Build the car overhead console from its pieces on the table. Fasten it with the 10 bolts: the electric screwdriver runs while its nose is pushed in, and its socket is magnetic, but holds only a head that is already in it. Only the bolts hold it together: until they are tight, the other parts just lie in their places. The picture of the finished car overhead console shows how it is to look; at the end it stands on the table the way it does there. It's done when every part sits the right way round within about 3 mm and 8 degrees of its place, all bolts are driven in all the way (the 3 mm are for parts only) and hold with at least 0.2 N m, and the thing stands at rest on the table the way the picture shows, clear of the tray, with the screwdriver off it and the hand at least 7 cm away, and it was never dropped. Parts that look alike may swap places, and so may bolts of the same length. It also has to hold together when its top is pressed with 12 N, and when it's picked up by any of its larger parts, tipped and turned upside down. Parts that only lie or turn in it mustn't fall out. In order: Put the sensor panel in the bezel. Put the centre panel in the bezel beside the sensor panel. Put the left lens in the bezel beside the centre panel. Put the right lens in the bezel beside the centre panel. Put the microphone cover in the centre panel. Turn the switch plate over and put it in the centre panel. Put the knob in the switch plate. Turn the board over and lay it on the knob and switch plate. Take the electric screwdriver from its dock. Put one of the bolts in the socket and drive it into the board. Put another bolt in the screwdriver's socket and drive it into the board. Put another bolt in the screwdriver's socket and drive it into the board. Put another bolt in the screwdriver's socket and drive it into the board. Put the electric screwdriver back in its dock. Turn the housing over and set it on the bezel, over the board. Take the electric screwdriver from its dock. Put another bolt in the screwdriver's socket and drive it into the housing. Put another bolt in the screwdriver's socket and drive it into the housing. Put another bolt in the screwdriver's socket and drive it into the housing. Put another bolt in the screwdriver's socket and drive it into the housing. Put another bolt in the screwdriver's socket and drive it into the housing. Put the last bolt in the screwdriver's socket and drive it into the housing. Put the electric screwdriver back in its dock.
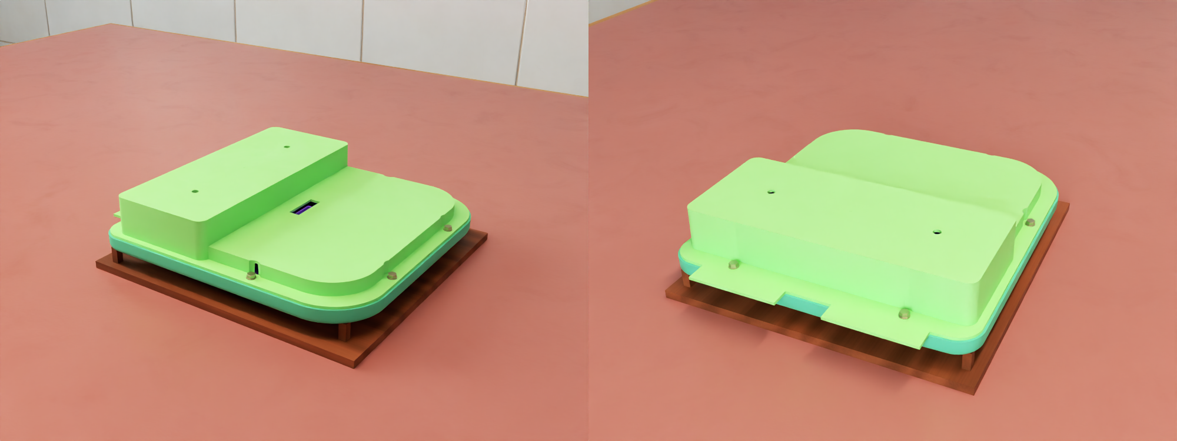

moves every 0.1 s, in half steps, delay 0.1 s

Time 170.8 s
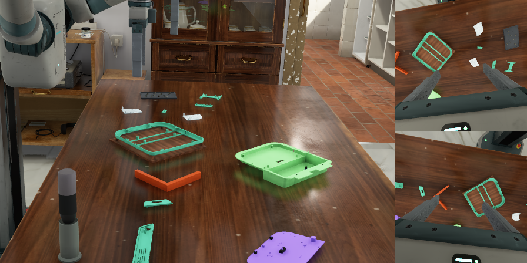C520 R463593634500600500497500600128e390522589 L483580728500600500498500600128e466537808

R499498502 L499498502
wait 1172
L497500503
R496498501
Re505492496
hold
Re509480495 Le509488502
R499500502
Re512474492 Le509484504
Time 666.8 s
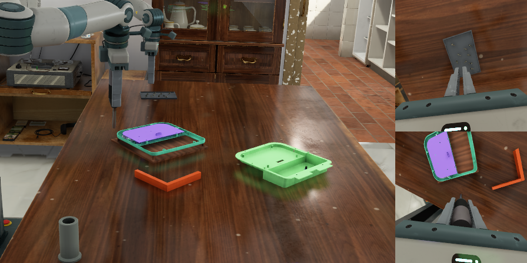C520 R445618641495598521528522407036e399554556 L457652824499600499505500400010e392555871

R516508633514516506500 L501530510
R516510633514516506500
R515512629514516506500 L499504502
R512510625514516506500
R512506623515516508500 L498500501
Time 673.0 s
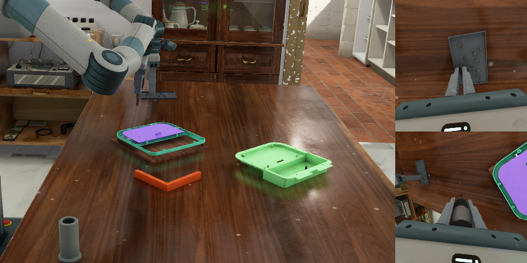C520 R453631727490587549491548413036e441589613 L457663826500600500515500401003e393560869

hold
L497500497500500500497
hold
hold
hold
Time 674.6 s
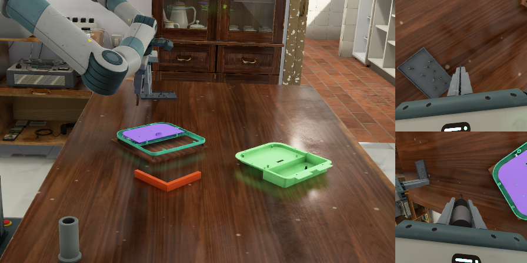C520 R453631727490587549491548413036e441589613 L455656794509595471458477412002e392561869

L487490358466568462500
L490490360469566457500
L487490358468564453500e525538477
L485486359470562450500
L483486364470560450500
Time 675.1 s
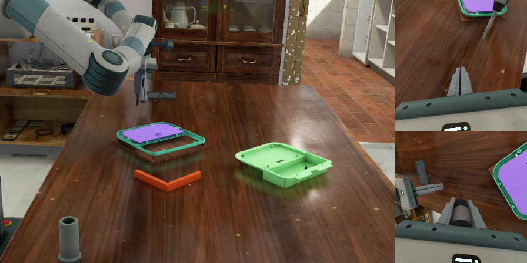C520 R453631727490587549491548413036e441589613 L453655764515582444416480449002e395568866

L483488374473554454500
L489498401480540466500
L495508431488524478500
L497512461
L498510478497504497500
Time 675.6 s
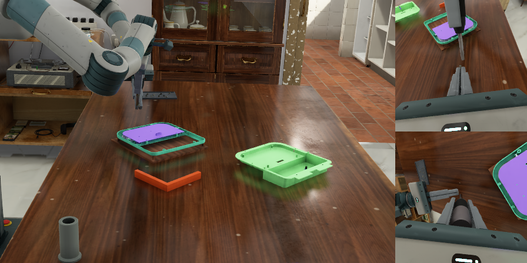C520 R453631727490587549491548413036e441589613 L452654743515568428402499479002e401576860

hold
L498502494
L499500496
L496498495
hold
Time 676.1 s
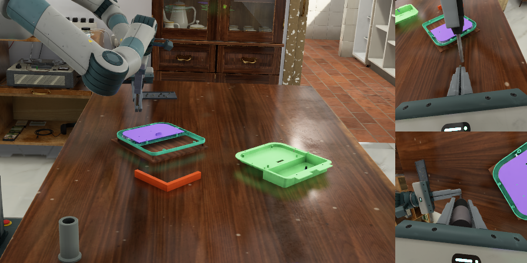C520 R453631727490587549491548413036e441589613 L452656741515567428402500480002e402578858

hold
hold
hold
hold
hold
hold
hold
hold
hold
hold
hold
hold
hold
hold
hold
hold
hold
hold
L499498498
hold
hold
L498498499
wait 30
L497496497
L495492495
L492488494
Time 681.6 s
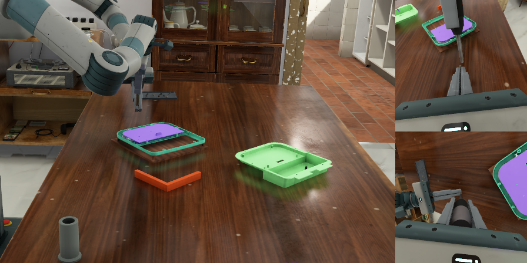C520 R453631727490587549491548413036e441589613 L452655741515567428402499480002e402578858

L489486491
L489486491
L493488491
L496488495
hold
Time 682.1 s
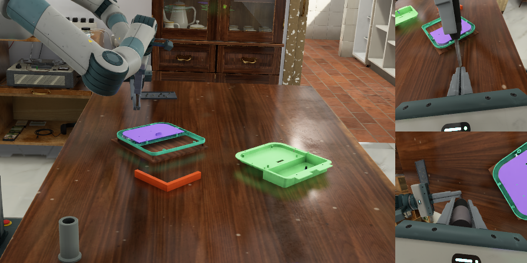C520 R453631727490587549491548413036e441589613 L450653740515568428402500480002e402578858

hold
L499496496
L501496496
L502496499e508492498
L500494500499500498500
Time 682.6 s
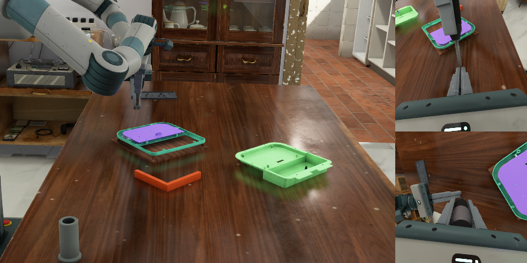C520 R453630727490587549491548413036e441589613 L451653739514568428402499480002e402578858

L496496499
L495496497
L498498494
L503496495
L501496498
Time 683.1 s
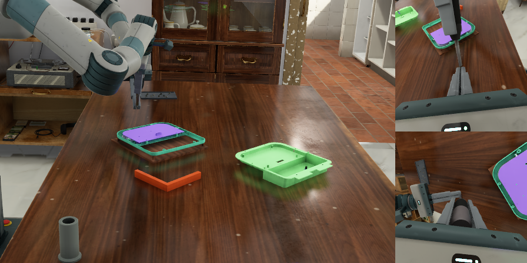C520 R453630727490587549491548413036e441589613 L451653739515568428402500480002e402577858

R498498501501492496500 L500494500
R496498501504474486500 L498494499
R496498501506458476500 L495496497
R496500501506446469500
R496500501505442467500 L496496495
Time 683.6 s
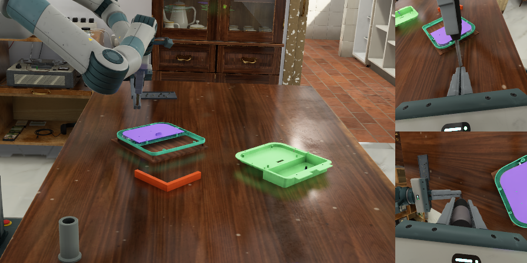C520 R453630727490586549508550414036e442588612 L451653740515568428402500480002e402577858

R498498501507442467500
R498498501507442467500
R498498501508442469500e509482495
R498498501507442467500
R498498499507442467500
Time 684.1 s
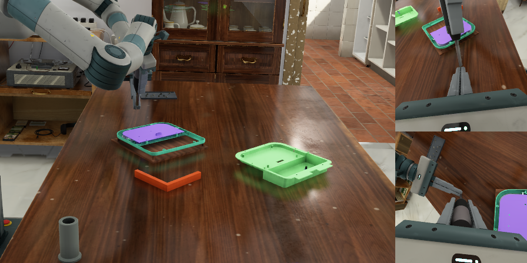C520 R453630727489587549553547429036e443585612 L451653740515568428402500480001e402577858

R498498499507442467500
R498498499507442467500
R498498499506454476500
R498500501502482491500 L499496496
R498500501499504502500
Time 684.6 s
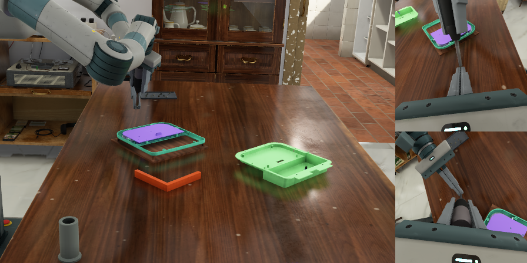C520 R453630727489586549584534458036e445582611 L451653739515568428402500480001e402577858

hold
R498498501499508504500 L499494496
L499494496
hold
hold
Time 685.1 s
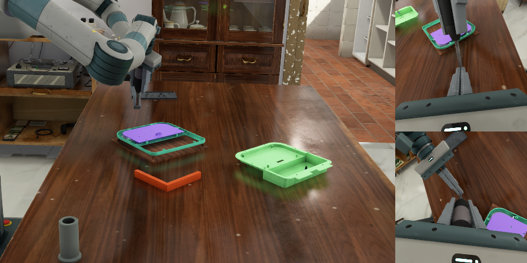C520 R453630727489587549581536454036e445582611 L451652739515568428402500480001e403577858

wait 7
L496504501
L495510504
L500516508
L505518509
R498496499 L506512507
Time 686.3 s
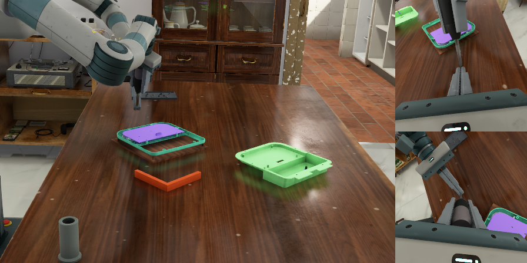C520 R453631727489587549581536454036e445582611 L451654740515567428402500480001e402577858

L502506501
L500502500
hold
hold
hold
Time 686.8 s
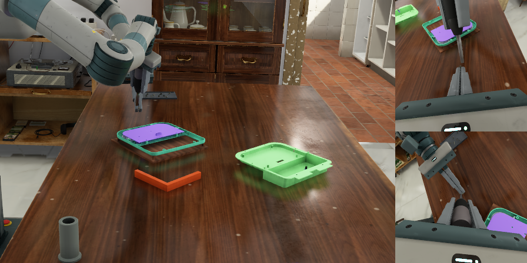C520 R453631727489587549581536454036e445582611 L452656741515567428402500480001e402578858

hold
hold
hold
hold
hold
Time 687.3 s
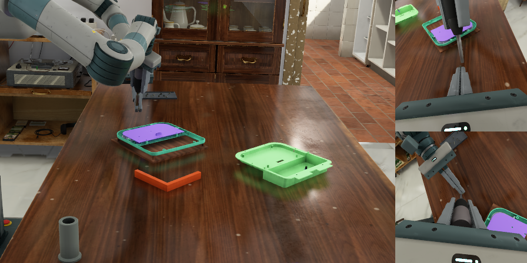C520 R453631727489587549581536454036e445582611 L452656741515567428402500480001e402578858

hold
hold
hold
hold
hold
hold
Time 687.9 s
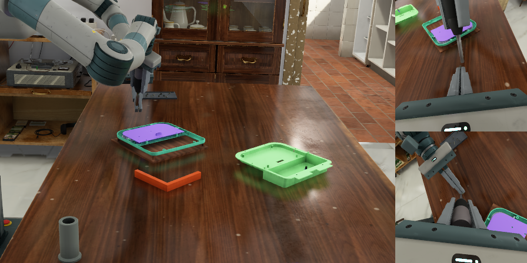C520 R453631727489587549581536454036e445582611 L452656741515567428402500480002e402578858

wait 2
L495496497
L492492494
L489488491
L489484491
L491486490
L494486493
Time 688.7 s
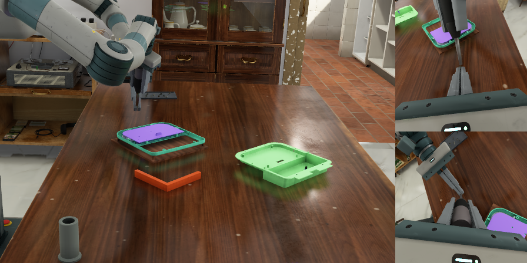C520 R453631727489587549581536454036e445582611 L451654740515567428402500480002e402578858

L496490493
hold
hold
L501496498
L502496499
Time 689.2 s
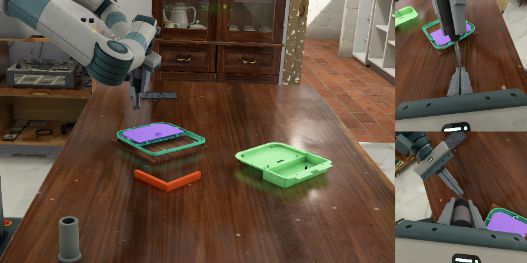C520 R453631727489587549581536454036e445582611 L450653739515568428402500480002e402578858

L498496501
L496496499
L495498495
L498498494
L501498498
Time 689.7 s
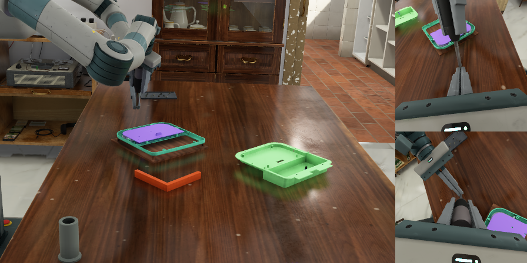C520 R453631727489586549581536454036e445582611 L450653739515568428402500480002e402578858

L502496499
L496494501
R498498499500510506500
R498498499498526515500
R499498498494544524500 L499496496
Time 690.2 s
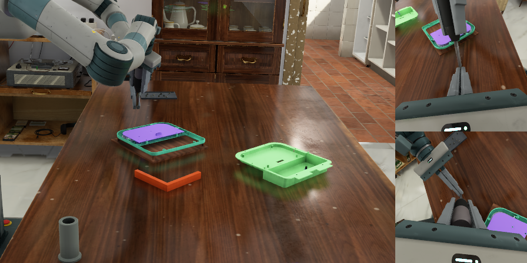C520 R453630727489586549579538452036e445582611 L450652739515568428402500480002e402578858

R499498498492554531500
R499498498492556531500
R498500499493558533500e497510505
R498500499492558531500 L498498499
R496500501492558531500
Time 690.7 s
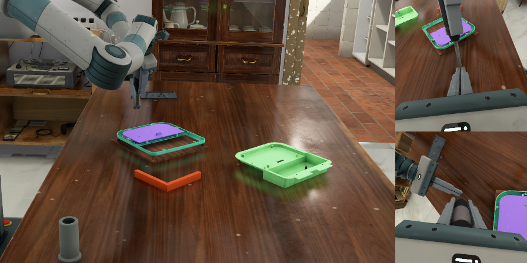C520 R453630727489586549546548425036e443585612 L450652739515568428402500480002e402578858

R496500501492556531500
R496498501493556533500
R498498499493556533500
R497498497495558533500
R497498497496542524500
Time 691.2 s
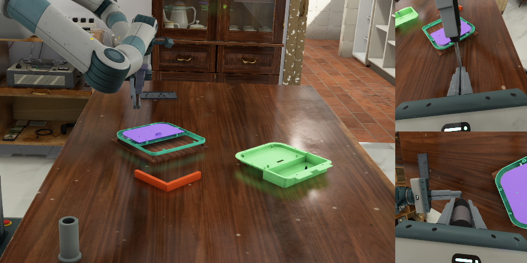C520 R453631727489587548501549413036e443588613 L450652739515567428402500480002e402578858

R497498497498514509500 L499496496
R498498499499494498500
R498498499500490494500
hold
L497496497
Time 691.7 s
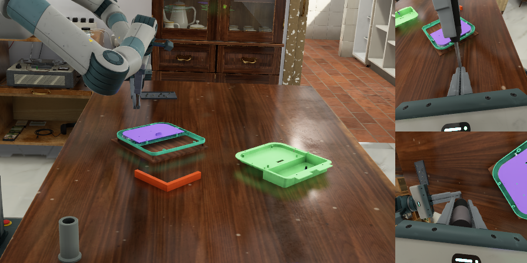C520 R453631727490587549490548413036e442589613 L450652739515568428402500480001e402578858

R498498499500498500500
hold
R498498499
hold
hold
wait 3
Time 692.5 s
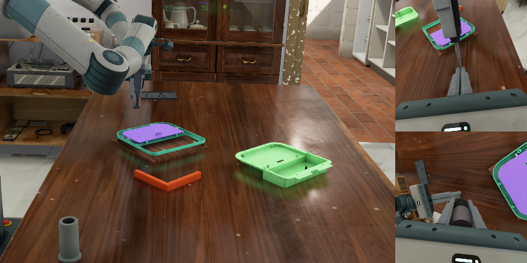C520 R453631727489587549491548413036e442589613 L450652739515568428402500480001e402578858

hold
L498498499500500500514
L498498499500500500507
L498500499
L498504501
R498496499 L499508502
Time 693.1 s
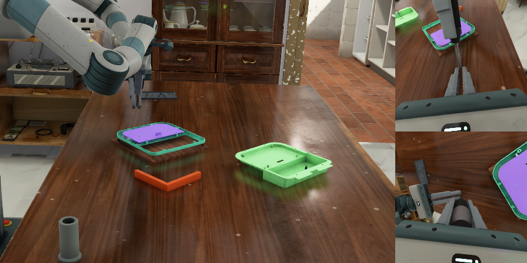C520 R453631727489587549491548413036e442589613 L450652739515567428402500480009e402578858

L497510505
L495510505500500500497e504496499
L496510507
L496512509500500500506
L497508505
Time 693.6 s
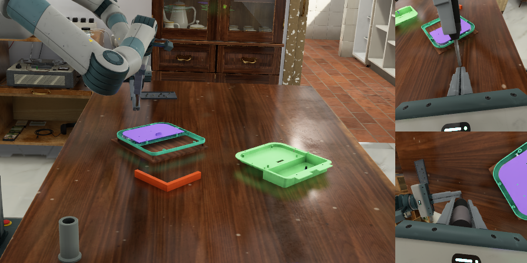C520 R453631727489587549491548413036e442589613 L450654740515567428402500480002e402577858

hold
L498500499
hold
hold
hold
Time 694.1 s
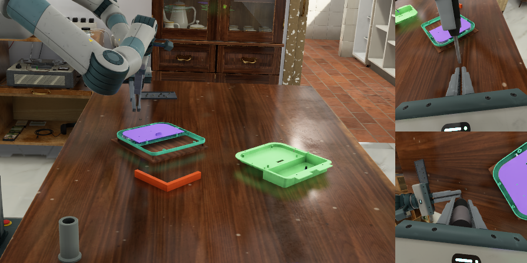C520 R453631727489587549491548413036e442589613 L450655741515567427402500480006e402577858

hold
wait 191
R498488499
R498474499
R499458490
R505448467
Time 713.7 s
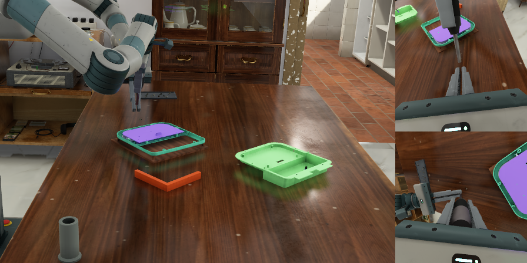C520 R453629727489587549491548413035e442589613 L450655741515567427402500480006e402577858

R512446439
R516450415
R517458398
R519464389
R518468387e458456408
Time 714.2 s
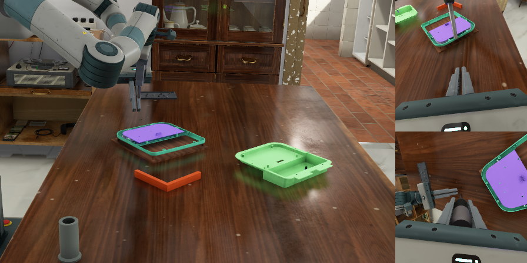C520 R456620713490587549491548413036e441582603 L450655741515567427402500480006e402577858

R519468391
R516470402
R513474420
R507482444
R504488470
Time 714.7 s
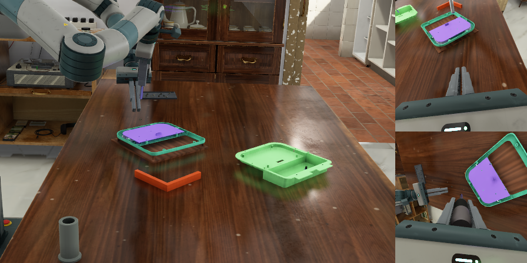C520 R460614693489587549491548413035e432574586 L450655741515567427402500480006e402577858

hold
hold
hold
hold
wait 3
L494488510
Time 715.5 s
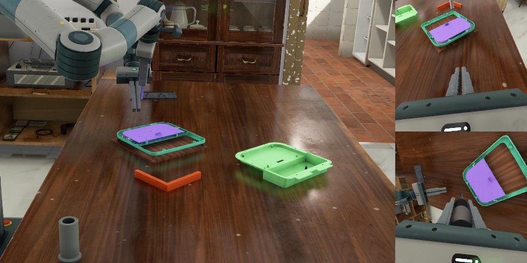C520 R460613690489587549491548413035e430572583 L450655741515567427402500480006e402577858

L492472523502500499504
L494464531515510496500
R498496499 L497464528533522491504
L507480510556538486500
L517498493576552483500e635474417
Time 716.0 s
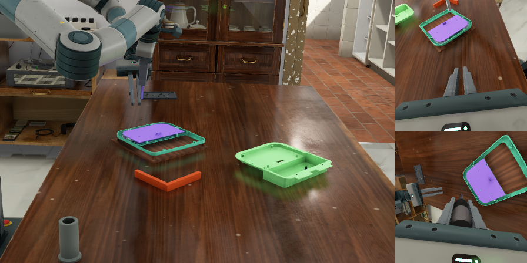C520 R460613690489587549491548413035e430572583 L449650745512574434401504487012e402573860

L526508480587562484500
L529510477590568487500
L528510480583564491500
L520512484572556497500e637464337
L514520492551540498500
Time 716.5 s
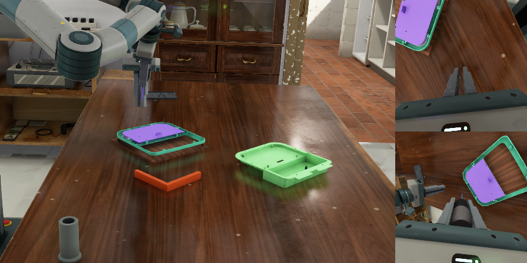C520 R461613690489587549491548413035e430572583 L454652742501598482406507534012e432567838

L507530496529522500500
L502530501
L499522502
L497512503
L496506501
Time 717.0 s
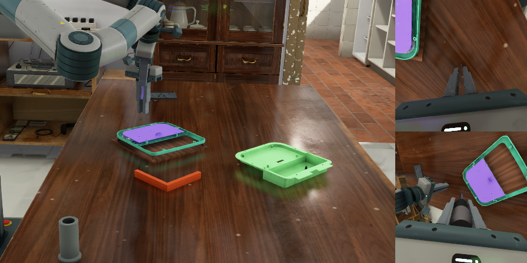C520 R461613690489587549491548413035e430572583 L456658741499600500412499547012e443566822

hold
hold
L496498501
hold
hold
hold
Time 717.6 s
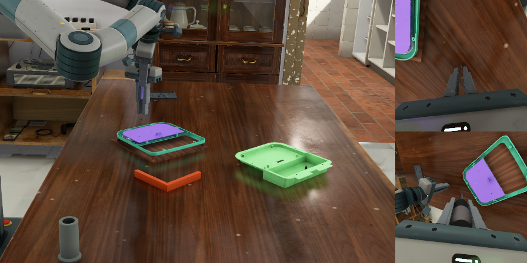C520 R461613690489587549491548413035e430572583 L455658741499600500412500547012e443567822

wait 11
L498502501
L496512501
L494522502
L495524504
L497522503
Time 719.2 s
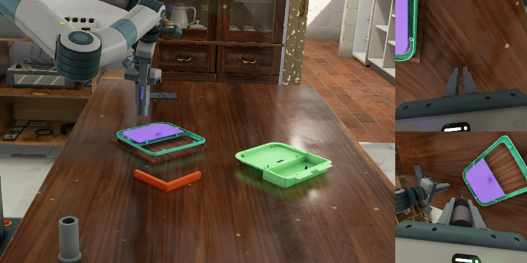C520 R461613690489587549491548413035e430572583 L455661741499600500412499547012e443568822

L499518502
L498514501
L500508500
hold
L501504502
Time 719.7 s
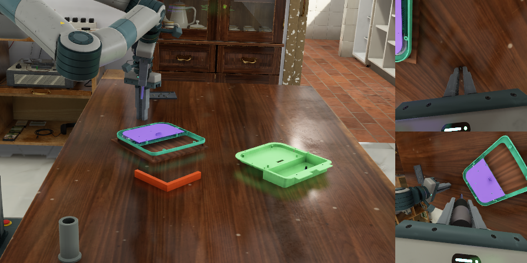C520 R460613690489587549491548413035e430572583 L455664741499600500412500547012e442570821

L501504502500502500496
hold
hold
hold
hold
